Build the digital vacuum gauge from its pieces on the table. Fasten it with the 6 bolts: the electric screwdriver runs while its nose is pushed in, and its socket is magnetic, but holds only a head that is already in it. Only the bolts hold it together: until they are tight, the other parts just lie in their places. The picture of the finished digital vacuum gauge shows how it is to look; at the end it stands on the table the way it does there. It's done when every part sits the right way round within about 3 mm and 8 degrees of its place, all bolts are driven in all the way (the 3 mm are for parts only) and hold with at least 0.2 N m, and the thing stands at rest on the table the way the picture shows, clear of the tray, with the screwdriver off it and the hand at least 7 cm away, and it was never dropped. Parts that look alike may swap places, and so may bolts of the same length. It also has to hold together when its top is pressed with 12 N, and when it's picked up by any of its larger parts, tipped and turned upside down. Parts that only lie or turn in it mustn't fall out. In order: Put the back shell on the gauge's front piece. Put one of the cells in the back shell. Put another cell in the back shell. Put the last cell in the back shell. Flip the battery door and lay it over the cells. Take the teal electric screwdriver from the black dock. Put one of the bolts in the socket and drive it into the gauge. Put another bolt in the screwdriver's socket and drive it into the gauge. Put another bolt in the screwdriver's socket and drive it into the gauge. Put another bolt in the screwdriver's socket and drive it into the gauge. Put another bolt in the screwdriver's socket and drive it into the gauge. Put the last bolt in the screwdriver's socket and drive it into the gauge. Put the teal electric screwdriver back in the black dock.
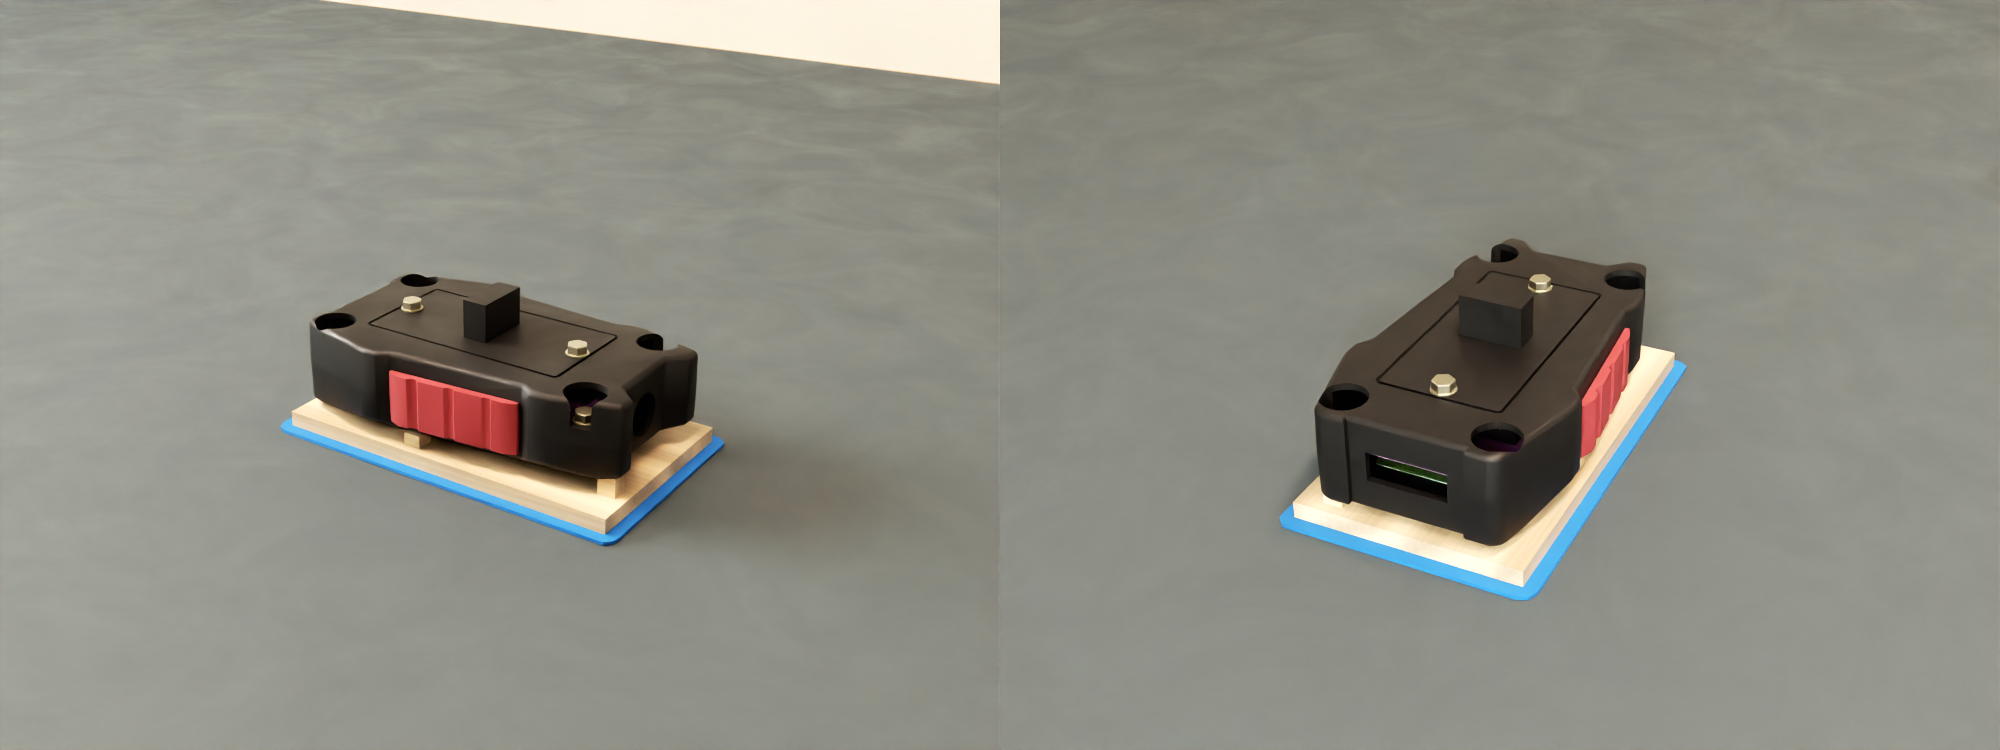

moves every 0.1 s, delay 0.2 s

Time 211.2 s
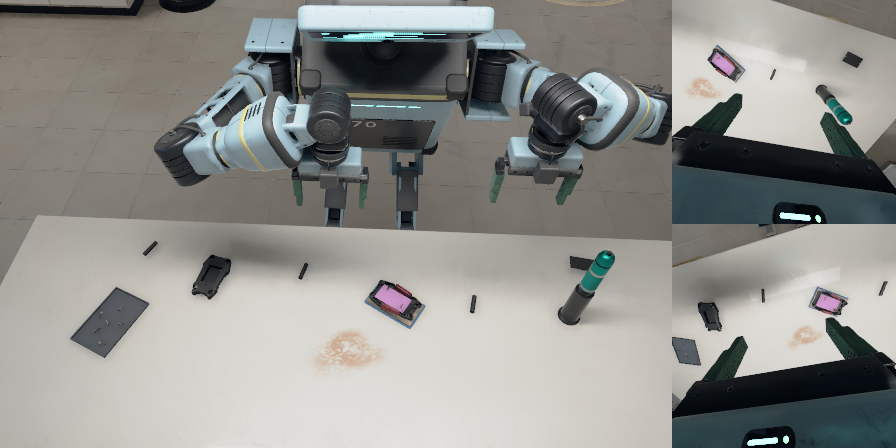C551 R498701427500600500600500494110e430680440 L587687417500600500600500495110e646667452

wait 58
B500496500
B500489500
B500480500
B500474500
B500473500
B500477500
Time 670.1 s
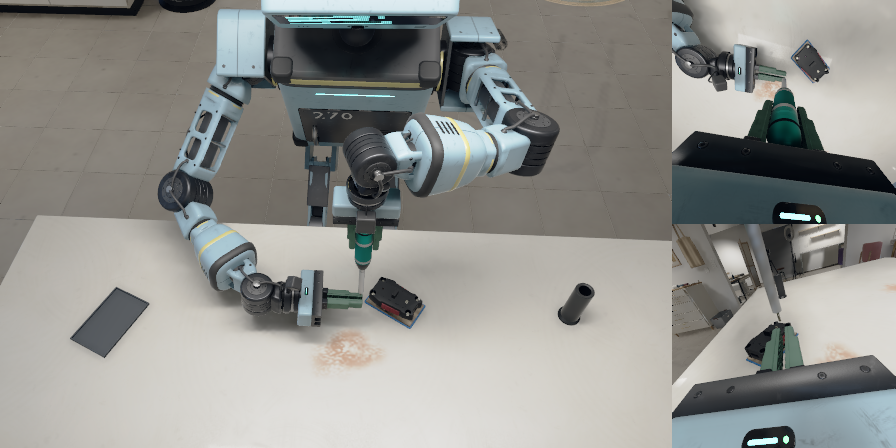C551 R515749401599510500500499400002e415732462 L514701402500600499600500494032e584664430

R539508510496478519500 L521523523
R534507508496480517500 L519521520
R524505506497485512500 L513515514
R515502504498491508500 L507510509
R506502502499496504500 L502504504
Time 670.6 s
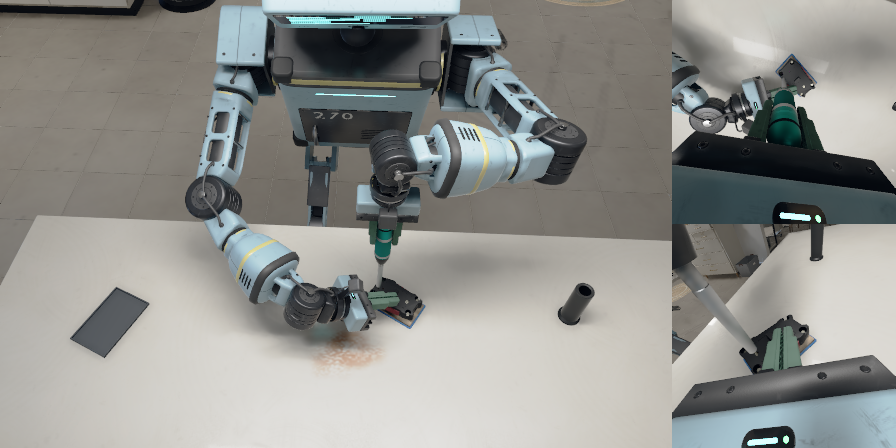C551 R534755406585540533537499407002e437719445 L525712413499600498600501494032e599671432

hold
L500499500
R500499500500500500500
hold
hold
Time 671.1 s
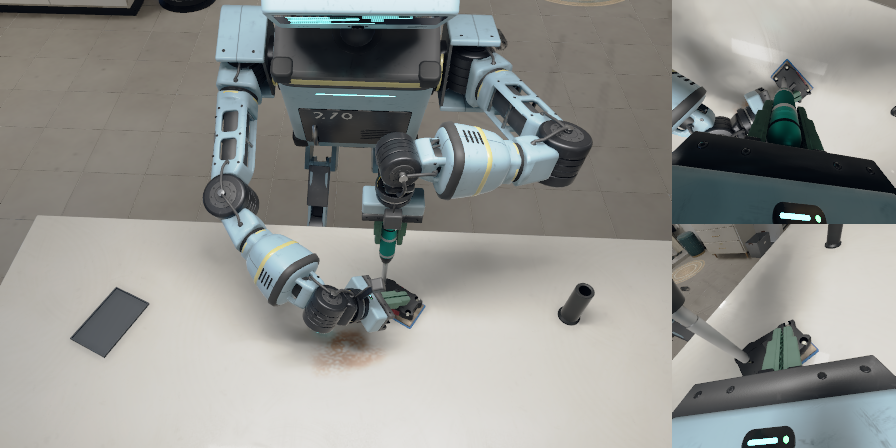C551 R538755407579547540545500411002e445716442 L527715415499600499600500494032e601672432

hold
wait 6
L501500501
L502501501
hold
L501501500e500497500
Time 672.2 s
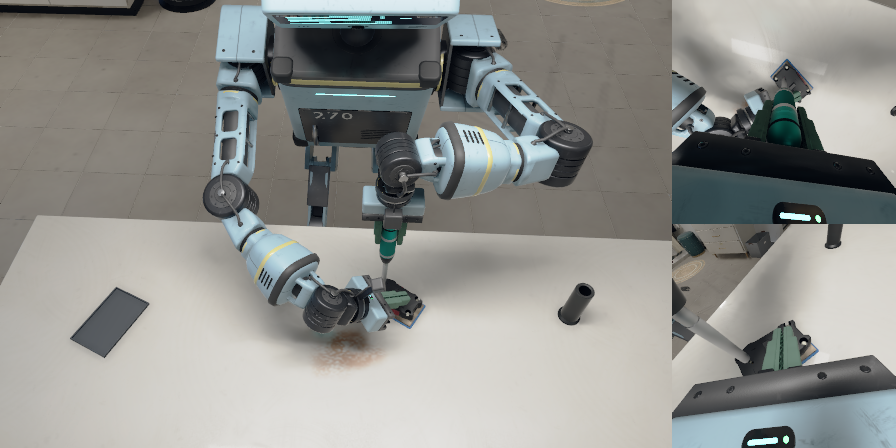C551 R538755407579547540545500411002e445715442 L527715415499600499600500494032e601673432

Re500498499 L500502500
L500502501
L500500500
L501505501
R500500500 L500499500
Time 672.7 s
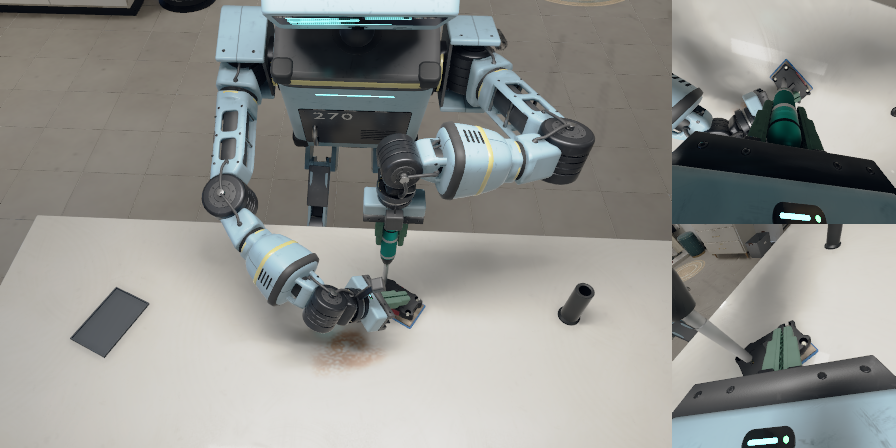C551 R538754406579547540545500411002e445714442 L527716415499600498600501494032e602671433

hold
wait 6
L499500500
hold
L498500500
L499501500500500500500
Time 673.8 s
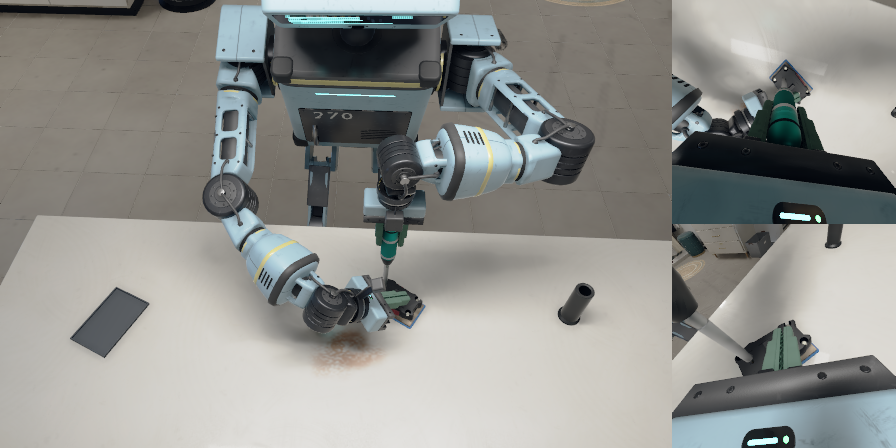C551 R538755407579547540545500411002e445715442 L527717416500600499600500494032e602672433

L500500499
L500499500
L501499501
L501500502
L501501500
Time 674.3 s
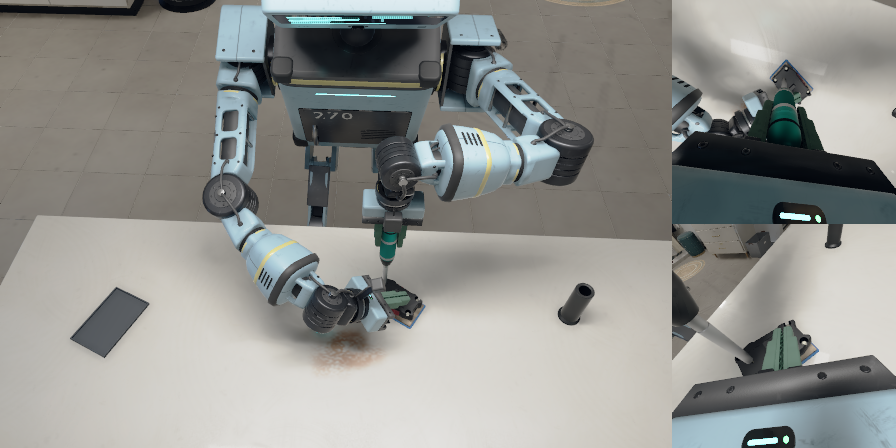C551 R538755407579547540545500411002e445715442 L527718415500600499600500494032e602672433

hold
L500501500
hold
hold
hold
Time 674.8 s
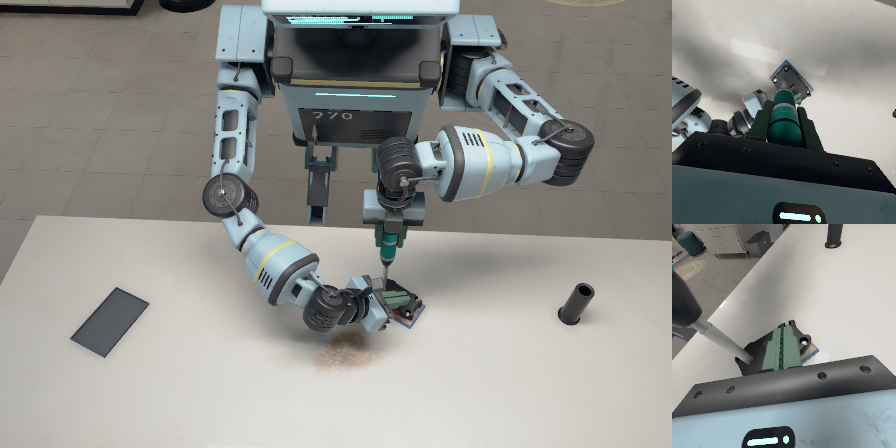C551 R538755407579547540545500411002e445715442 L527718416499600499600501494032e602672433

hold
hold
Le495531496
hold
hold
R500501500 L500500500
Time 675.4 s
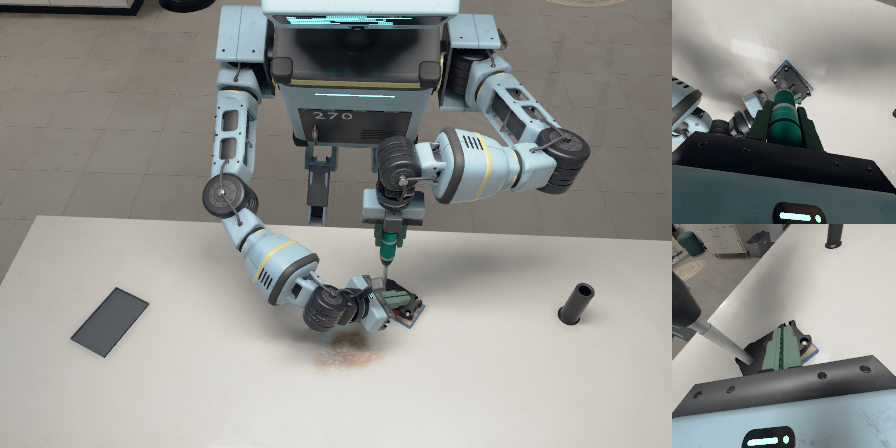C551 R538755407579547540545500411002e445715442 L527719416499600499600500494032e601677432

R500505500 L500504500
R500507500 L500505500
R500506500 L500506500
R500506500
R500507500
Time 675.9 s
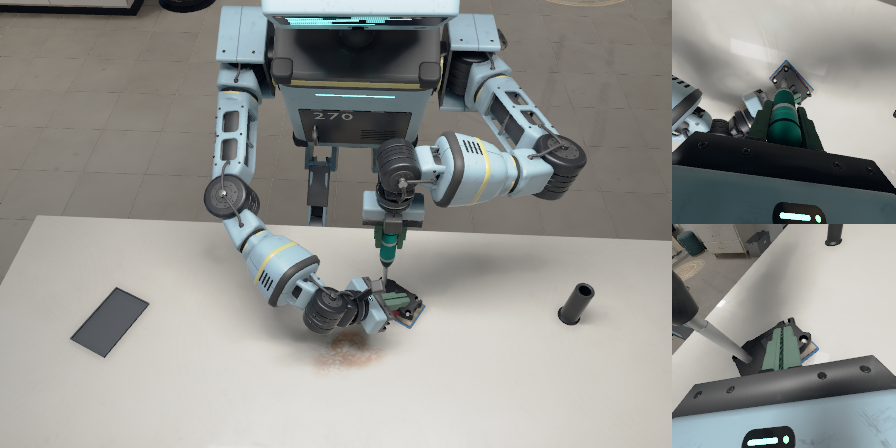C551 R538757407579547540545500411002e445716442 L527719416500600499600500494032e601681432

L501504500
hold
hold
L500505499
hold
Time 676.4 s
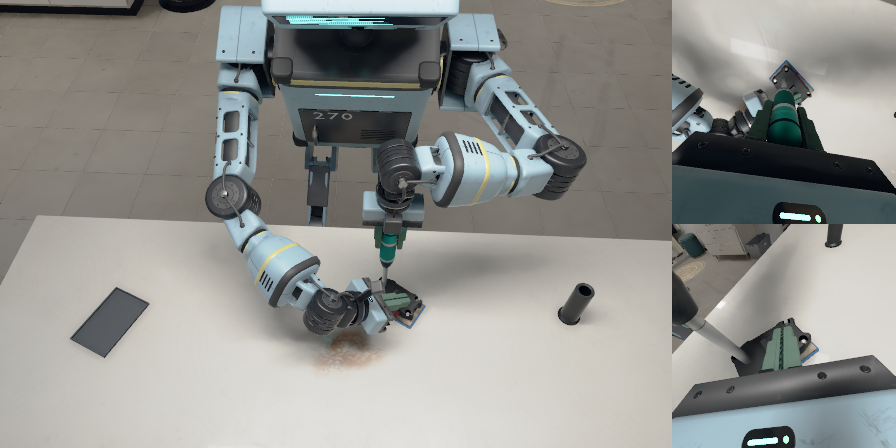C551 R538757407579546540545500411002e446717442 L527720416499600498600500494032e601681432

hold
L501504500
hold
L501505500
hold
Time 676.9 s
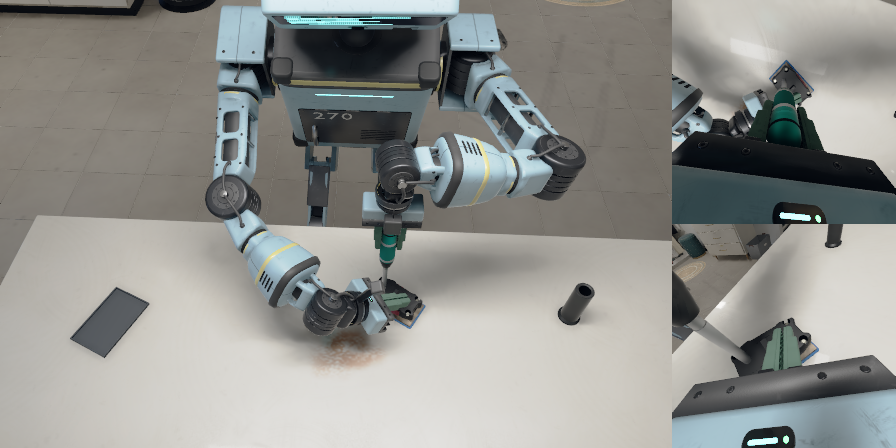C551 R538757407579546540545500411002e446717442 L527720416500600498600500494032e601681432

hold
hold
L501505499
hold
hold
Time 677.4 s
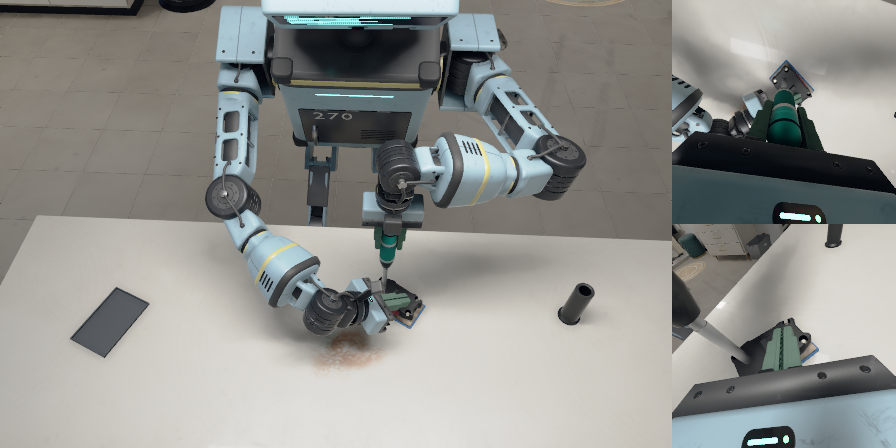C551 R538757407579546540545500411002e446717442 L527720416500600498600500494032e601681432

L500505500
hold
hold
hold
L501505499
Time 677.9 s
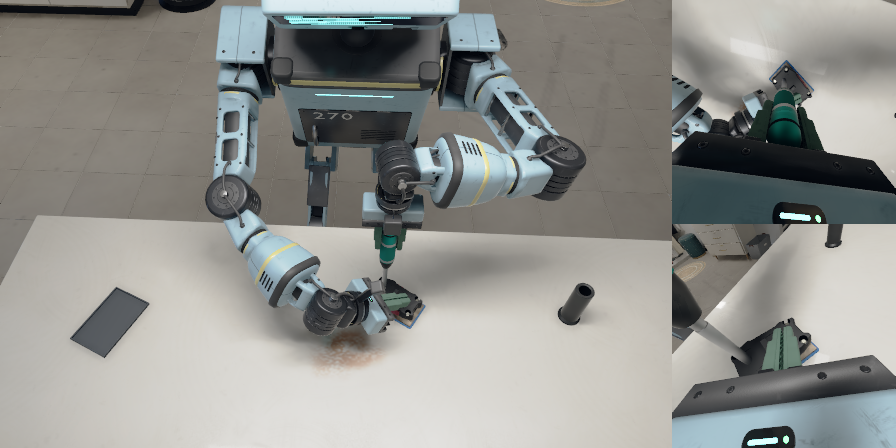C551 R538757407579546540545500411002e446717442 L527720416500600498600500494032e601682432

hold
hold
hold
L500505500
hold
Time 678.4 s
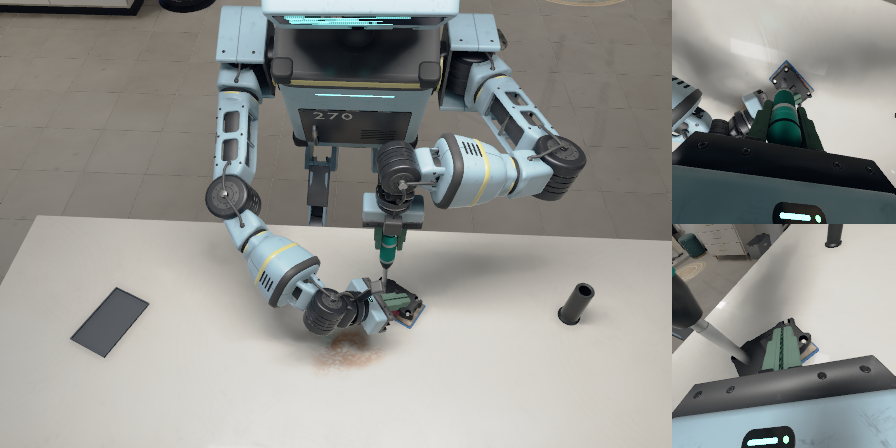C551 R538757407579546540545500411002e446717442 L527721416499600498600500494032e601682432

hold
L501505499
hold
hold
hold
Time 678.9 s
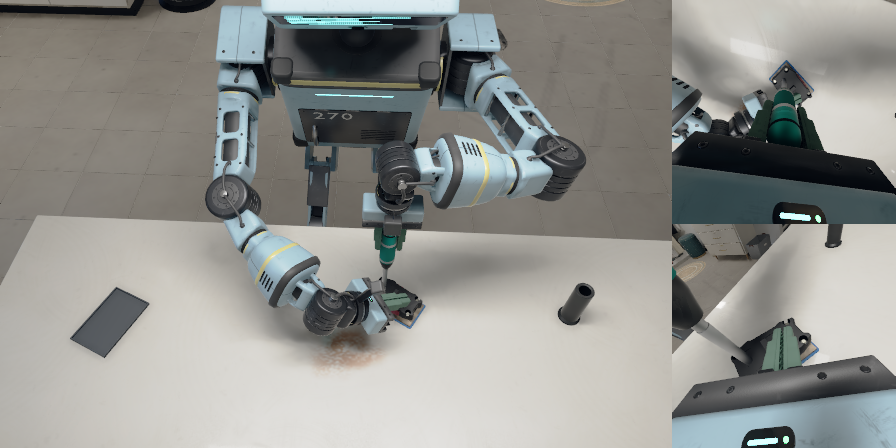C551 R538757407579546540545500411002e446717442 L527721416500600498600500494032e601682432

L500505500
hold
L501505500
hold
L501505499
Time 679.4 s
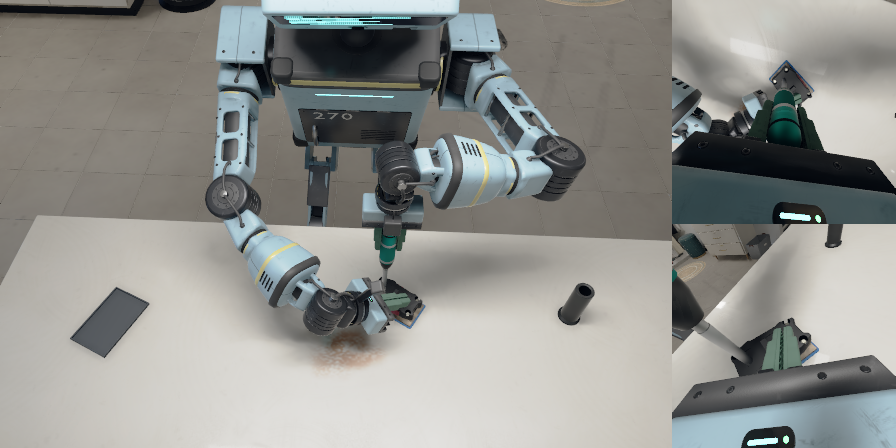C551 R538757407579546540545500411002e446717442 L527721416500600498600500494032e601682432

hold
L500506500
hold
hold
hold
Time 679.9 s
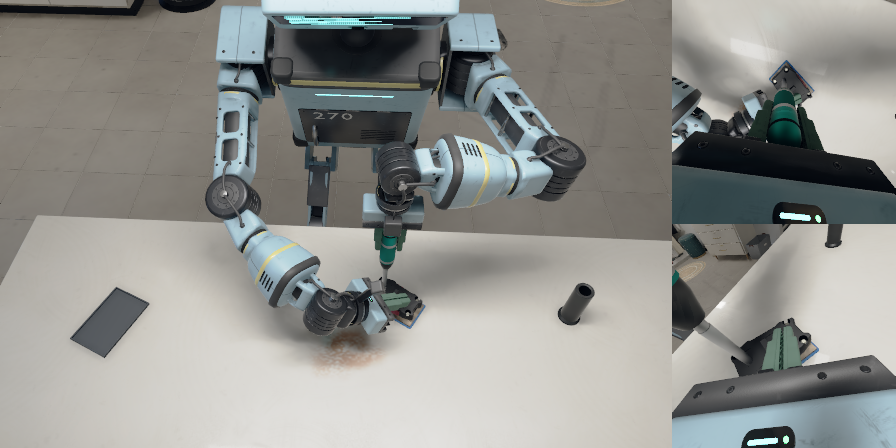C551 R538757407579546540545500411002e446717442 L527721416500600498600500495032e601682432

hold
hold
hold
L501503500
L501501500
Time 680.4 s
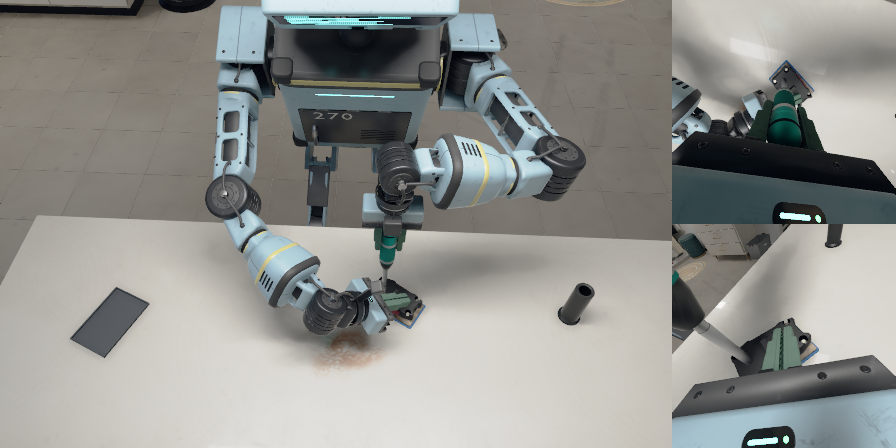C551 R538757407579546540545500411002e446717442 L527721416500600498600500495032e601682432

L501499499
L500497499e500492500
L500496499e500487500
L500494500
L500493500e500491501
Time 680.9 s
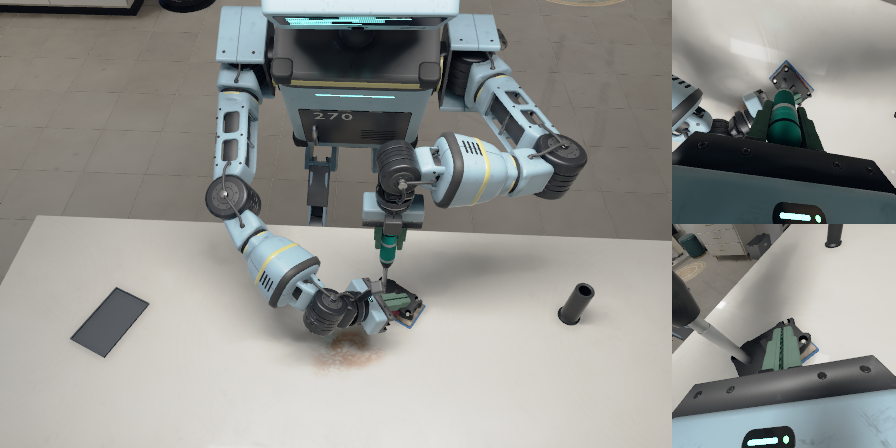C551 R538757407579546540545500411002e446717442 L527720416500600499600500494032e601680432

L500496500
hold
hold
R499508501
hold
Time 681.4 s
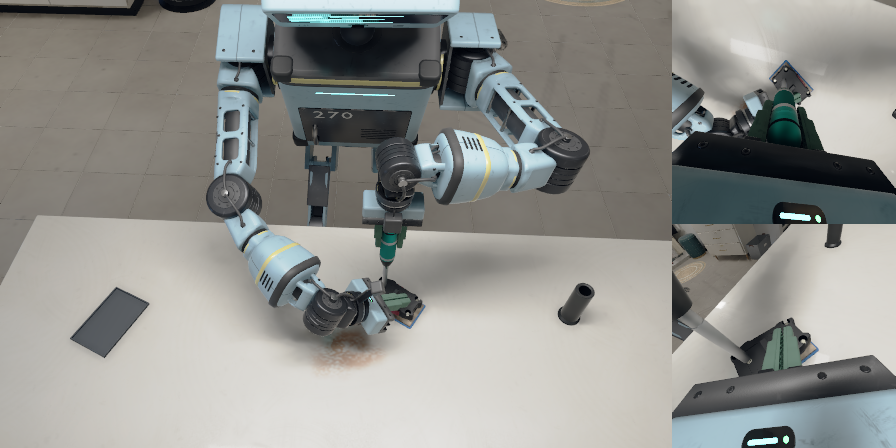C551 R538757406579546540545500411002e447716443 L527719416500600499600500494032e601677432

R498507500
hold
R499507500
R499506501
R497504500 L501496499
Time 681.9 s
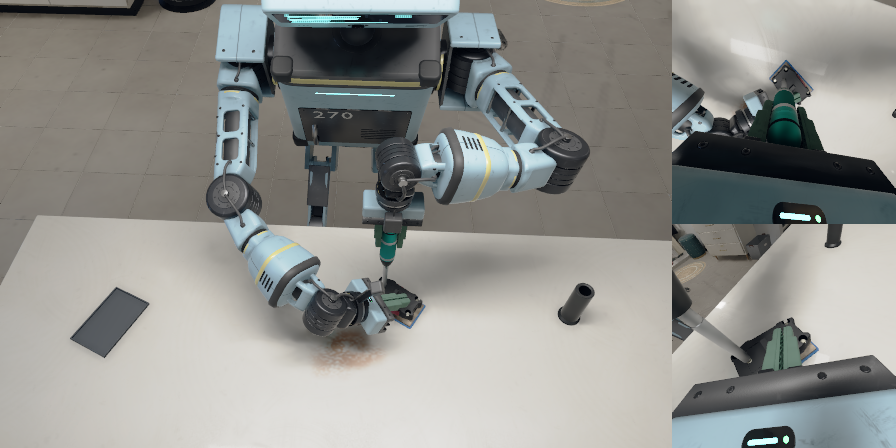C551 R538757406580546540545500411002e447716443 L527719416500600499600500494032e601677432

R494500498 L502493499
R489493496 L505487497
R485487495500501501500 L509485494
R483488500500505501500 L516486490
R483495507500510500500 L521493486
